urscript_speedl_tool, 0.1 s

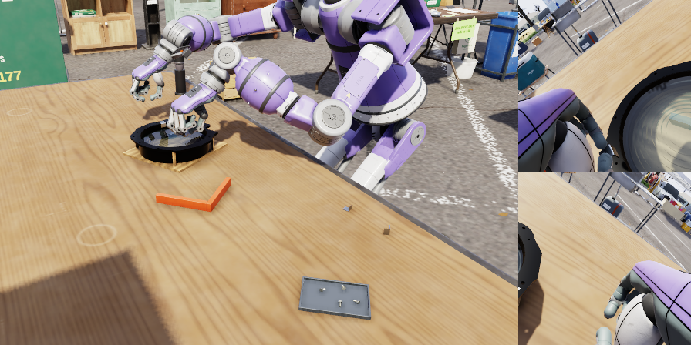R -332 450 1351, -5 100 -2, -87 -5 -49, 5, tips 17 33 106, 18 62 108, 7 43 74, -10 40 66. L -174 450 1083, -4 100 -2, 87 5 49, 1, tips 18 -34 106, 18 -57 108, 7 -43 68, -10 -42 61. Base. Camera 531, 1 45 89, 100 -2 0

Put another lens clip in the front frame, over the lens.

speedl(in_tool([0.000, 0.000, 0.000, 0.00, 0.00, 0.00]), a=5) # right
rq_move(241) # right
set_thumb([0.000, 0.000, 0.000]) # right
set_index([0.000, 0.000, 0.000]) # right
set_middle([0.000, 0.000, 0.000]) # right
set_ring([0.000, 0.000, 0.000]) # right
speedl(in_tool([0.010, 0.006, 0.072, 0.00, 0.00, 0.04]), a=5) # left
rq_move(255) # left
set_thumb([0.000, 0.000, 0.000]) # left
set_index([0.000, 0.000, 0.000]) # left
set_middle([0.000, 0.000, 0.000]) # left
set_ring([0.000, 0.000, 0.000]) # left
set_base([0.000, 0.000, 0.00])
